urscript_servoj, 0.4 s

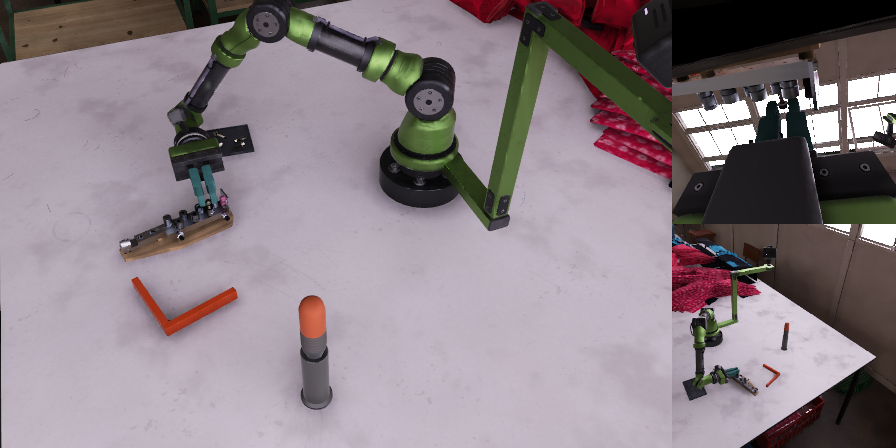R joints 31 62 0 83 19 123 -11, 426 -35 67, 4 99 -13, -100 4 2, 11. Camera 510 875 858, -25 -67 -70, -93 35 -1
servoj([0.5418, 1.0890, 0.0034, 1.4456, 0.3288, 2.1505, -0.1885])
rq_move(226)

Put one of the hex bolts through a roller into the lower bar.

servoj([0.5415, 1.1053, 0.0029, 1.4404, 0.3324, 2.1417, -0.1934])
rq_move(233)
